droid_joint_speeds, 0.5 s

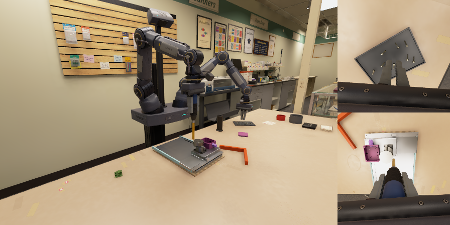R joints -10 33 -6 84 -18 66 8, 520 -199 1008, 0 0 -100, 10 -100 0, 32. L joints 29 42 -15 90 -5 39 61, 419 477 806, 0 -6 -100, -99 -11 1, 8. Torso joints 527. Base. Camera 990 -696 1163, -78 58 -24, 61 79 -4

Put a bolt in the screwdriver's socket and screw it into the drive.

[0.04, 0.03, -0.01, 0.05, -0.01, -0.10, -0.02, 0.80, -0.02, 0.09, -0.10, -0.02, -0.05, -0.14, 0.07, 0.92, 0.000, 0.000, 0.000, 0.000]
